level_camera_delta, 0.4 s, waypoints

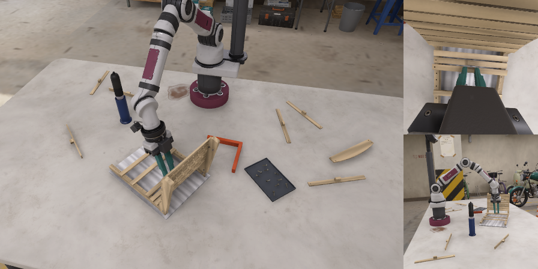R -107 707 549, 20 96 -17, -65 0 -76, 17. Camera 765, 0 70 71, 100 1 0

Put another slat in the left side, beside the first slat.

R499506500500500500497
